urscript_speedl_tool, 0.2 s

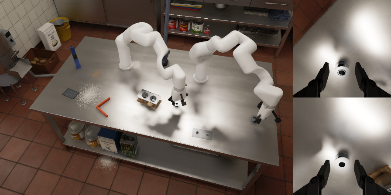R 171 1335 1101, 0 100 0, -95 0 -32, 58. L 720 1332 934, 0 100 0, -82 0 -58, 62. Camera 2156, -3 76 65, 100 4 0

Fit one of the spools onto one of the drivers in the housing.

speedl(in_tool([-0.052, -0.001, 0.030, 0.00, 0.00, -0.02]), a=5) # right
rq_move(89) # right
speedl(in_tool([0.000, 0.000, 0.000, 0.00, 0.00, 0.00]), a=5) # left
rq_move(78) # left
